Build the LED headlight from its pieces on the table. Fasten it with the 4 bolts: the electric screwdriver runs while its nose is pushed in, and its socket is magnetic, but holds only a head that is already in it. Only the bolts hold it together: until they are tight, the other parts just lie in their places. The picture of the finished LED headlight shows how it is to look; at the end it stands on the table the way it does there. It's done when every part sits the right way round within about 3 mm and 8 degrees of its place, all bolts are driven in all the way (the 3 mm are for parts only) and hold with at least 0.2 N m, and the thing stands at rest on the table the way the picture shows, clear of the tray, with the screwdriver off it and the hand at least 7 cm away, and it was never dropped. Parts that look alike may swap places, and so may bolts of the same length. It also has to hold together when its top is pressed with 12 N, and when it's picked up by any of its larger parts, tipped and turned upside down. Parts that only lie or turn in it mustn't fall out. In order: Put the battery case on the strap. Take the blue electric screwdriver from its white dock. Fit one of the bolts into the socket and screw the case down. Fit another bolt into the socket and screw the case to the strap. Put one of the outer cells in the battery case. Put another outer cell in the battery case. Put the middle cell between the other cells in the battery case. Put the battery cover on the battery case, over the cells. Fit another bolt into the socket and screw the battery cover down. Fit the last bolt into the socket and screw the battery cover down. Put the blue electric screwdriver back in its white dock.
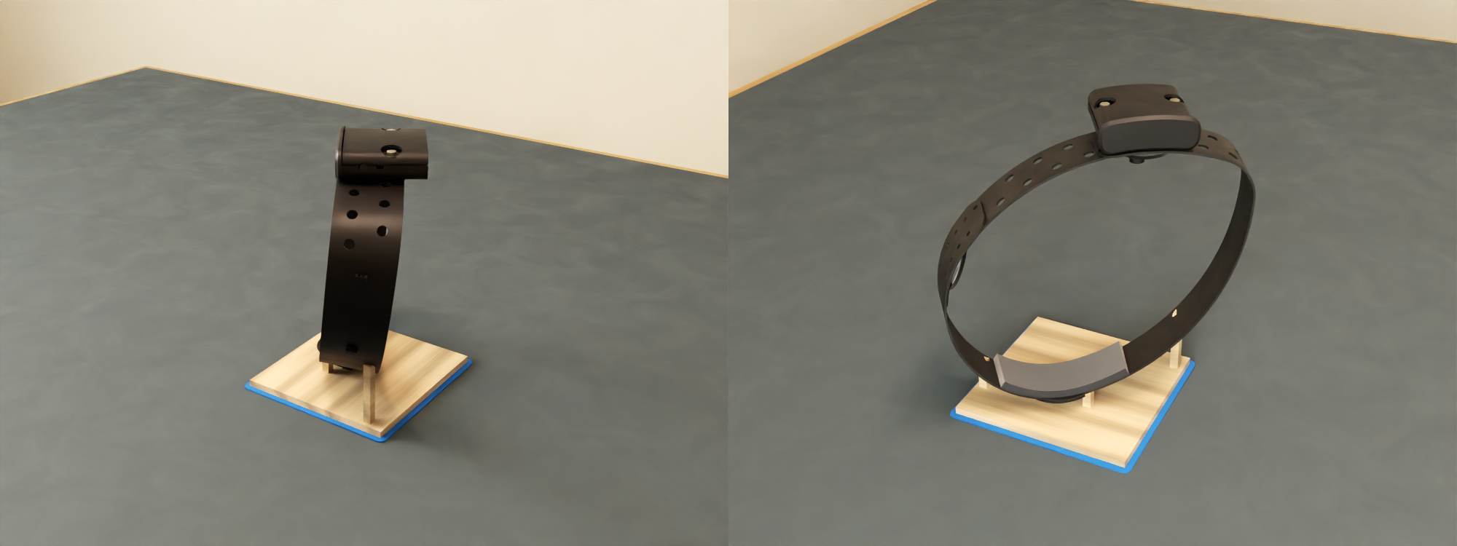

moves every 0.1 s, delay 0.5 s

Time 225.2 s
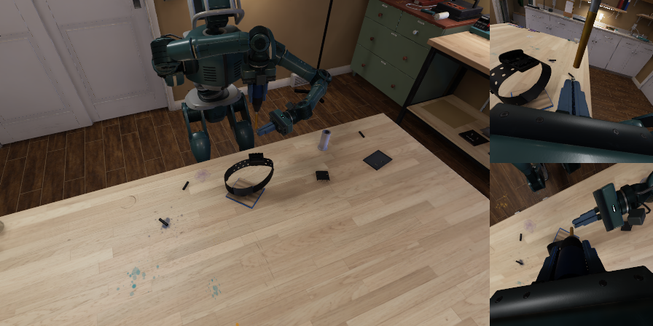C546 R510647468503600500598497519038e438604471 L512683469409518462461499592002e593679559

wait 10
R500500500
R501503501
R501505501
R500504501 L500499500
R500502501
hold
hold
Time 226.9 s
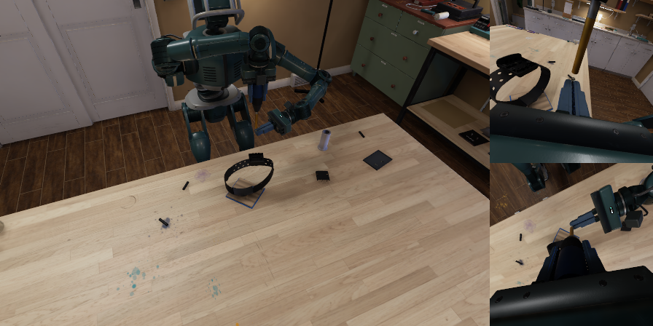C546 R510648468503600500598497519038e438604471 L512683469409518462461499592002e593679558

hold
hold
hold
hold
hold
hold
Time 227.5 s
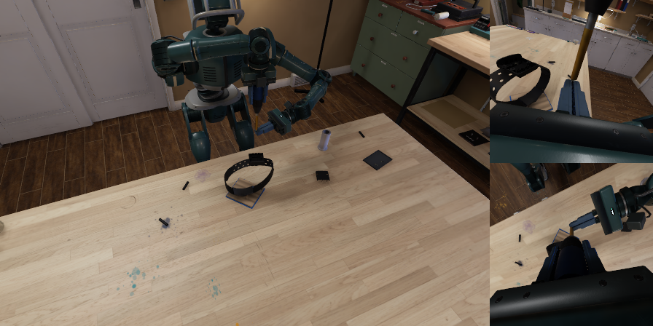C546 R511649468503600500598497519038e438605470 L512683469409518462461499592002e593679558

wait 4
R499500500
R499500499
R499500499
R499501500
R500501500
R500501499
R501500499
R501500500
R501500502
R500500502
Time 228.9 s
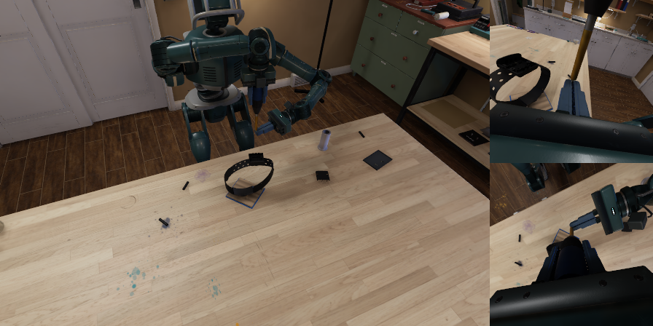C546 R510650468503600500598497519038e438605470 L512683469409518462461499592002e593679558

R499500502
hold
R498500500
hold
R499500499
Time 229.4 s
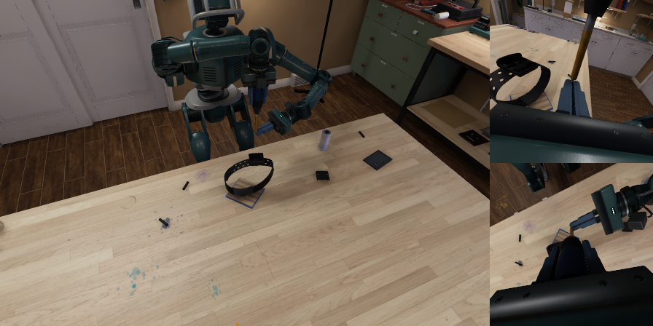C546 R510650468502600500598498519038e438605470 L512683469409518462461499592002e593679558

R500500498
hold
R501500499
R501500500500504500500
R500500501500509500500
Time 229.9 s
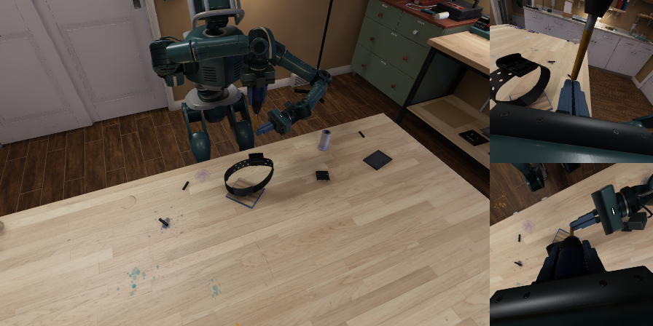C546 R510650468503600500598497519038e437605470 L512683469409518462461499592002e593679558

R500500501499515500500
R500499501499519500500
R500500500500520500500
R500500500500520500500
R500500500500520500500
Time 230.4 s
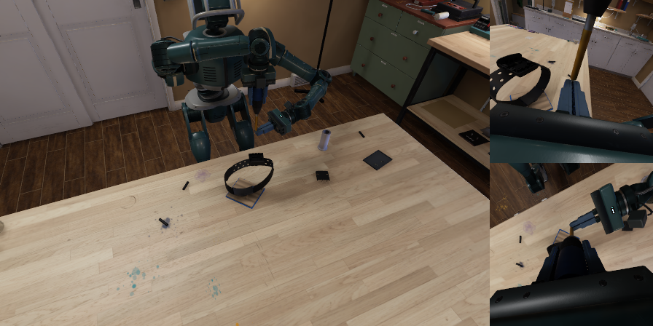C546 R510650468503600501599497513038e438605470 L512683469409518462461499592002e593679558

R500499500500520500500
R500499500500516500500
R500500500500512500500
R500500500500507500500
hold
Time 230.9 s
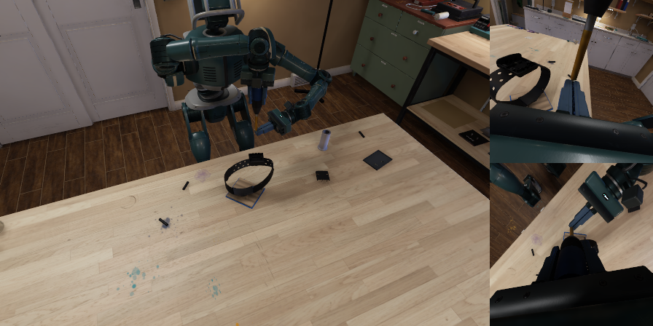C546 R511650469503600499597497478038e438603471 L512683469409518462461499592002e593679558

hold
hold
hold
hold
hold
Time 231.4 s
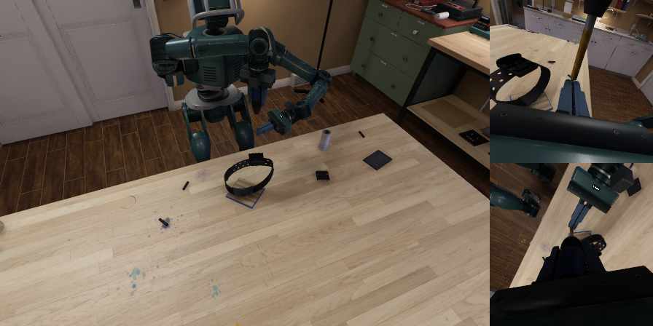C546 R511650469503600499591497460038e437602472 L512683469409518462461499592002e593679558

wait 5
R500500501499497500500
R500500501499492500500
R500500500500486500500
R500500500500481500500
R500500500500478500500
R500499500500477500500
R500500500500476500500
R500500500500477500500
R500500500500477500500
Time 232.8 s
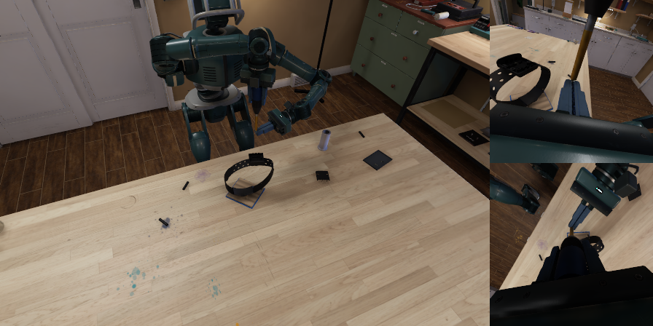C546 R511650469503600499596497473038e438604471 L512683469409518462461499592002e593679558

R500499500500477500500
R500499500500476500500
R500500500500477500500
R500500500500477500500
R500500500500477500500
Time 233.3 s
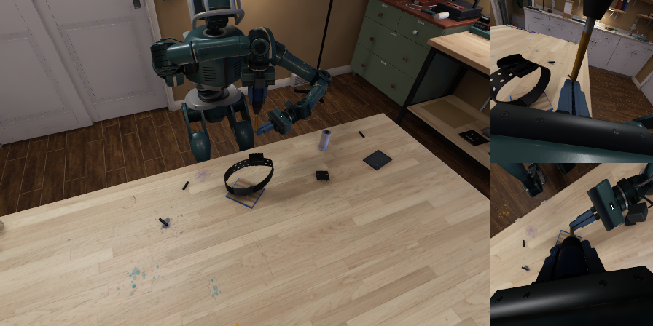C546 R510650468503600500599497516038e438607469 L512682469409518462461499592002e593679558

R500500501500479499500
R500500501500483499500
R500500500500489500500
R501500500500495500500
hold
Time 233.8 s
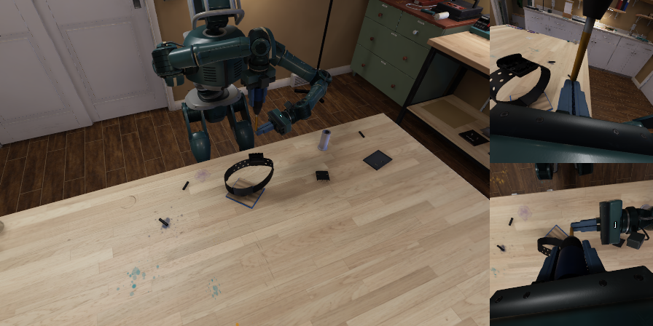C546 R510650467502600502583498555038e439610468 L512683469409518462461499592002e593679558

hold
hold
Re504520491
R500499500
R501499500e500504499
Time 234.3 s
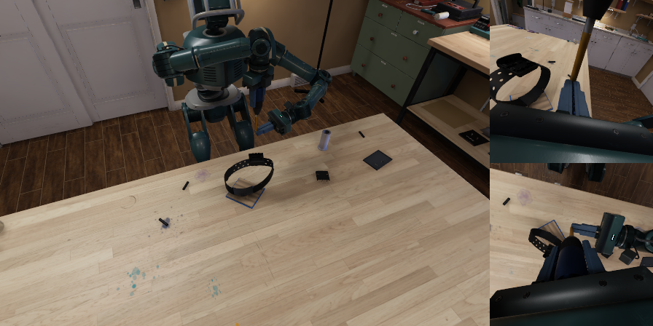C546 R510650467501600502569498572038e440611467 L512683469409518462461499592002e593679558

R500498500
R500497501e497493503
hold
hold
hold
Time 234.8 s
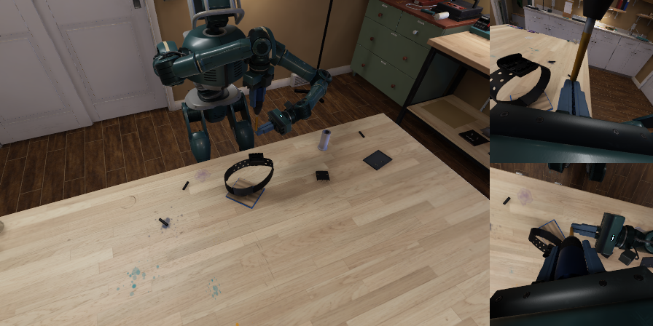C546 R511650467501600502569498572038e441615465 L512683469409518462461499592002e593678558

hold
hold
hold
hold
R500498500
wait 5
L500501500500500500515
L500501500500500499513
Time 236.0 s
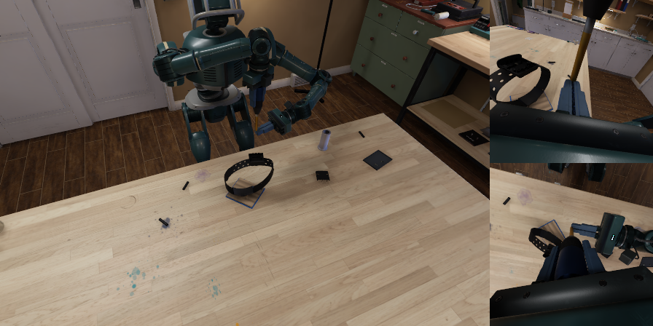C546 R510650467501600502569498572038e440613466 L512682469409517462461499592002e593679558

hold
hold
hold
hold
hold
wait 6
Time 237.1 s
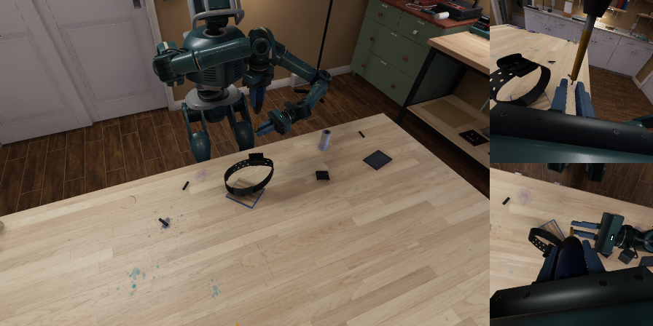C546 R511650467502600502569497572038e440613466 L512683469409518462461499592015e593678558

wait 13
R500497500 L506500504
R500495500e499493503 L516501508500500500495
R500494501 L522500501
R500494501 L521498487501501498497
R501496493500503500500 L519497471502501496497
R501496482500509500500 L518495460502501495500
R501497469500516500500 L517494456502501495497
R501497458500521499500 L516494455502501494500
R501498451500523499500 L513497457502500494500
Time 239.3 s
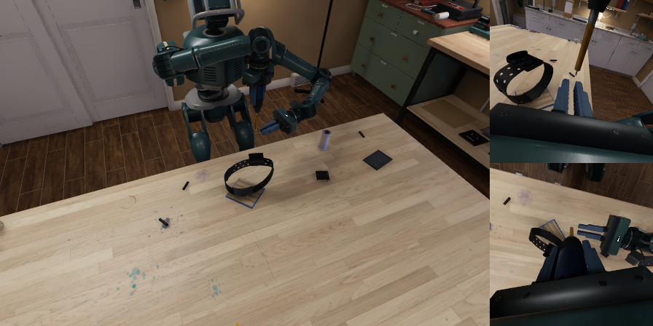C546 R511648467502600502569498572038e440611467 L520682468409519462461499592007e594677560

R501497450499524499500 L508501461502500495500
R501501458499521500500 L500506470502500497500
R501508470499515500500 L492510479501500498500
R501515483499508500500 L488514486
R500518493 L486516490
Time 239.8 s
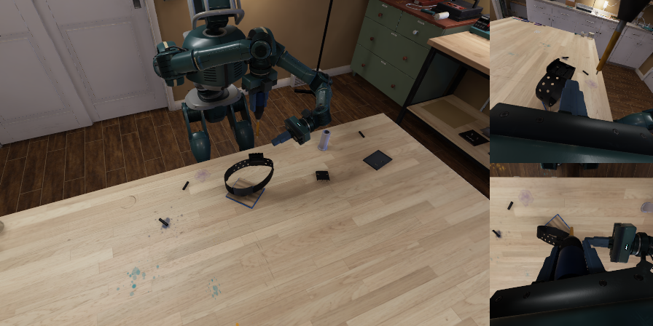C546 R511647450503600502587497549038e443612468 L528680446411529465463499593000e588673540

R500515499 L489513494
L494506498
hold
R500499501500501500500
R500499501
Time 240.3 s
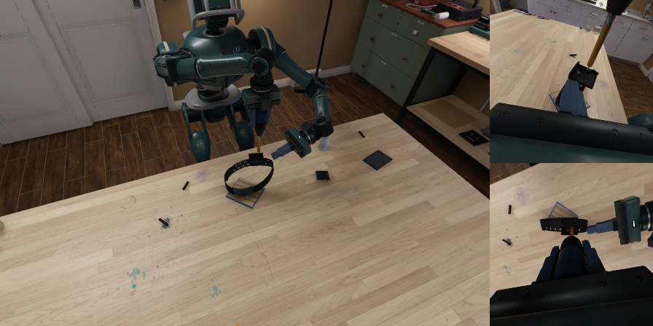C546 R511652437503600500596497527038e448616468 L524686435412533466464499593000e581674529

hold
L500500500
L500502500
L500503500
L500504500
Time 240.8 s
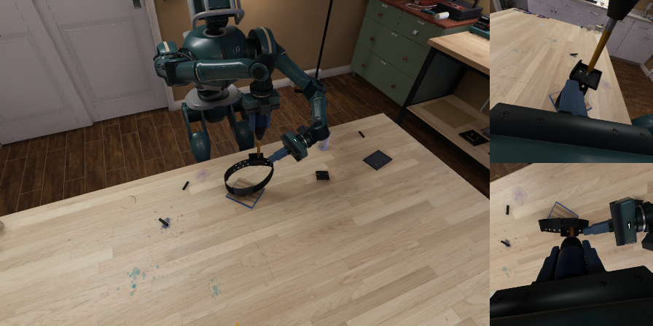C546 R511654437503600500596497527038e447617467 L523687435412533466464499593000e580674529

L499504500
L499503500
L500503500
L500504500
L500500500
hold
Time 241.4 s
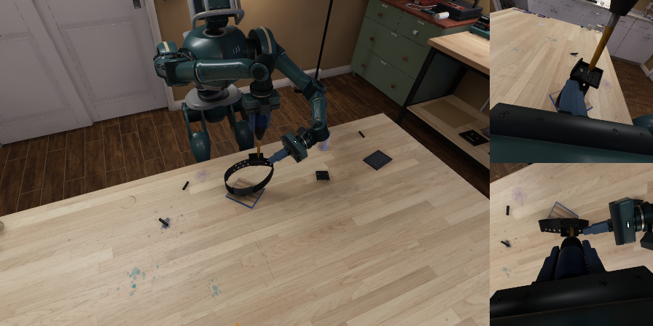C546 R511654437503600500596497527038e447617467 L523689434412533466464499593000e580675529

hold
hold
hold
hold
L499500500
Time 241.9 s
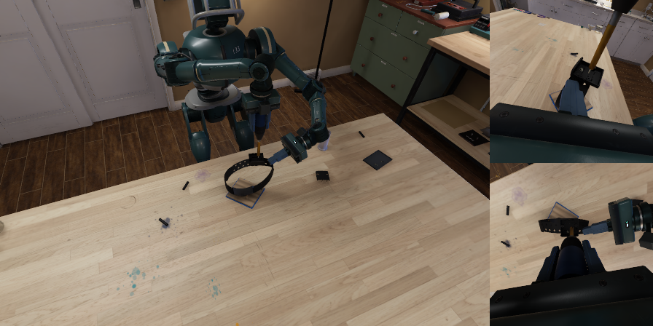C546 R511654437503600500596497527038e447617467 L523689434412533466464499593000e579675528

L499501500
L499502500
L499503500
L499504500
L500500500
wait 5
L499500500
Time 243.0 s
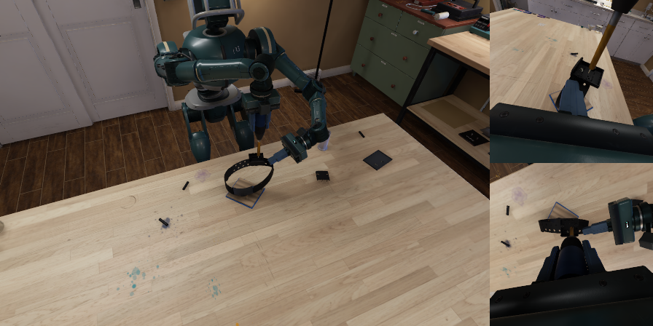C546 R511654437503600500596497527038e447617467 L523689434412533466464499593000e579675528

L499501500
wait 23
R499500500
R499501501
R499502501
R499502501
R499502500
hold
hold
hold
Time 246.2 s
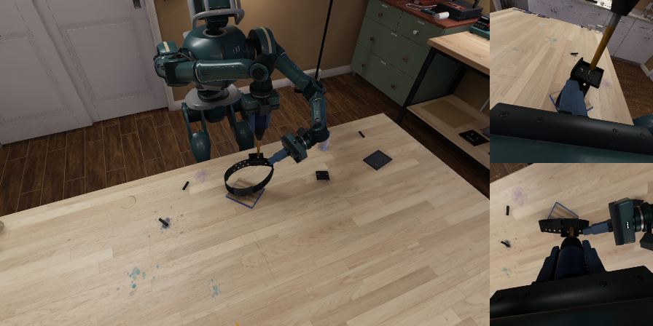C546 R511655437503600500596497527038e446617467 L523689434412532466463499593000e579675528

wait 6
R499500500
R499502500
R499503500
R500502501
R500501501
R500502500
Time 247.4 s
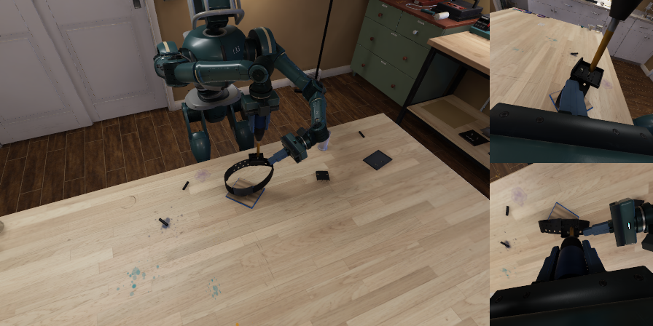C546 R511656437503600500596497527038e446618466 L523689434412532466463499593000e579675528

R500502500
R500502500
R499502500
R499502500
hold
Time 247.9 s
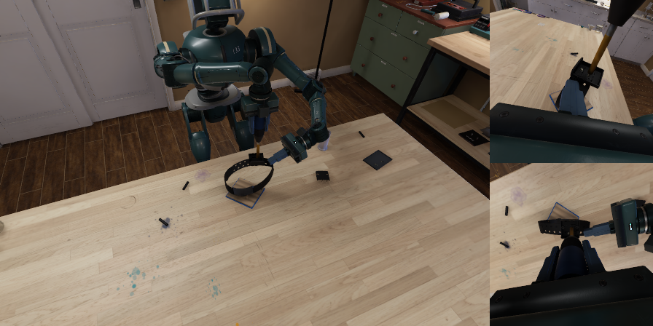C546 R511658438503600500596497527038e445618466 L523689434412532466463499593000e579675528

R500499500 L500500500
hold
hold
hold
hold
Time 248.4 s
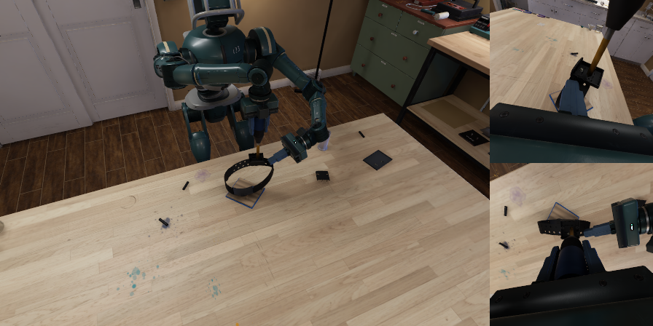C546 R511658438504600499596497527038e444619465 L523689434412533466463499593000e579675528

hold
hold
R500501500
R500503500
R500505500
R500506500
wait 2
R500505500
hold
R500506500
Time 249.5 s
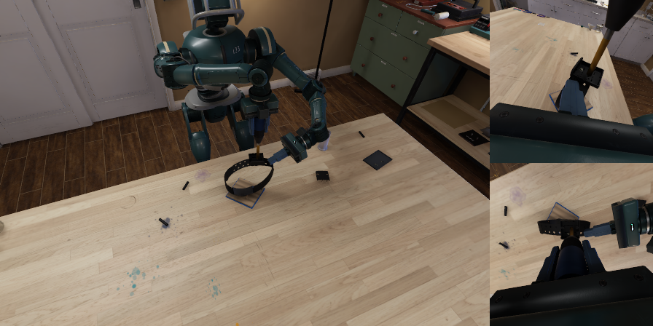C546 R511659438503600499596497527038e445619465 L523689434412533466464499593000e579675528

hold
hold
R500505500
R500506500
hold
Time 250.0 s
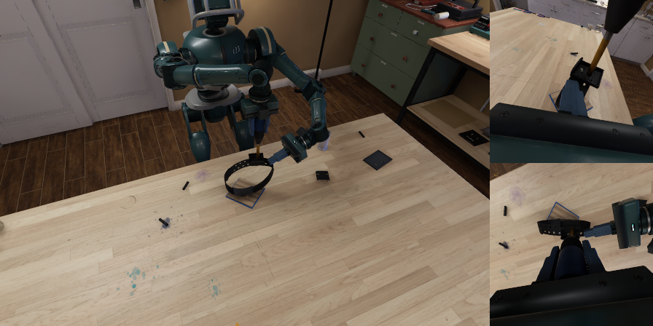C546 R511659438503600499596497527038e444619465 L523689434412533466464499593000e579675528

hold
R500506499
hold
R500506500
hold
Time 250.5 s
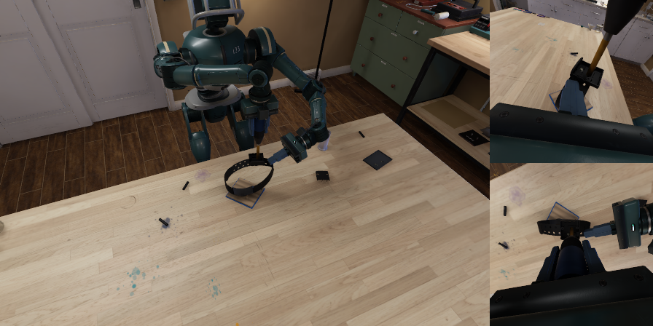C546 R511660438503600499596497527038e444619465 L523689434412533466464499593000e579675528

hold
hold
R500506500
hold
hold
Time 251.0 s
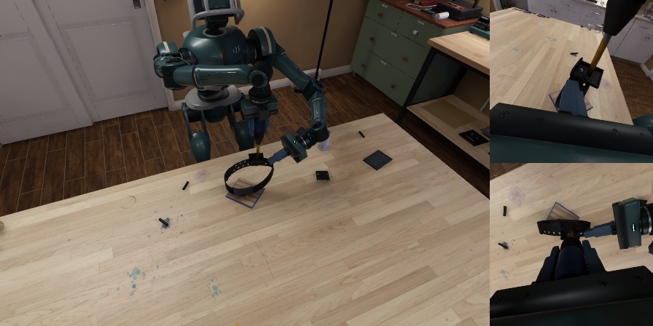C546 R511660438503600499596497527038e444620465 L523689434412533466464499593000e579675528

R500506499
hold
R500506500
hold
R500506500
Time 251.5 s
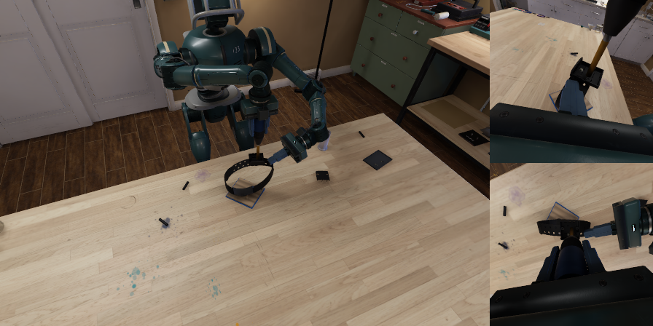C546 R511660438503600499596497527038e444620465 L523689434412533466464499593000e579675528

hold
hold
R500506500
hold
R500506500
